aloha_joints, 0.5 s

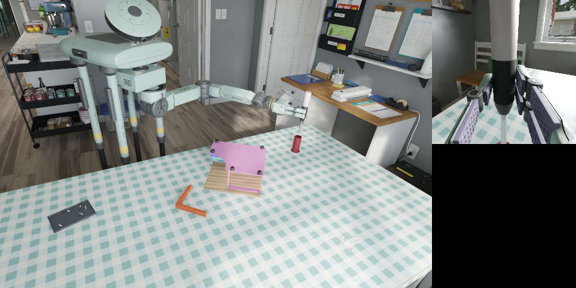R joints -87 90 88 88 119 2 -29, 884 387 232, 100 0 -1, 0 -100 0, 30. Torso joints 565. Base. Camera 1198 -884 777, -47 71 -52, 83 56 3
[-1.523, 1.570, 1.544, 1.541, 2.085, 0.036, -0.510, 0.25, 0.565, 0.000, 0.000, 0.000]

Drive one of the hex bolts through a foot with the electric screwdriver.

[-1.524, 1.583, 1.543, 1.540, 2.075, 0.033, -0.513, 0.00, 0.565, 0.000, 0.000, 0.000]
